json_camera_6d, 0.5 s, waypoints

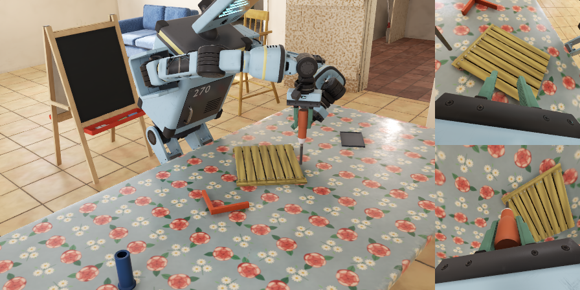R 296 -73 1483, 4 90 43, -96 -9 27, 34. L 314 -65 1684, -67 74 7, -34 -39 85, 40. Base. Camera 810, -4 -90 -43
{"right": {"position": [0.296, -0.073, 1.483], "rotation": [-0.280, 0.425, -0.860, -0.959, -0.087, 0.269], "gripper": 0.034}, "left": {"position": [0.314, -0.065, 1.684], "rotation": [-0.658, -0.549, -0.515, -0.343, -0.391, 0.854], "gripper": 0.040}, "base": [0.000, 0.000, 0.000]}

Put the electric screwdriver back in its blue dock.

{"right": {"position": [0.150, -0.055, 1.354], "rotation": [-0.576, 0.377, -0.725, -0.816, -0.216, 0.536], "gripper": 0.000}, "left": {"position": [0.314, -0.065, 1.683], "rotation": [-0.659, -0.549, -0.515, -0.343, -0.391, 0.854], "gripper": 0.040}, "base": [0.000, 0.000, 0.000]}
